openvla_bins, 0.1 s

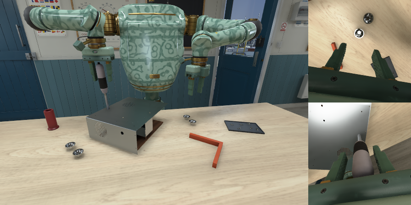R -214 -101 597, 1 90 44, -99 -5 13, 54. L 191 -52 668, -1 92 38, 81 -22 54, 54. Base. Camera 364, -1 -94 -35

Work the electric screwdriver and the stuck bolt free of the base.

128 127 128 128 142 135 126 128 128 128 128 128 128 125 128 128 128
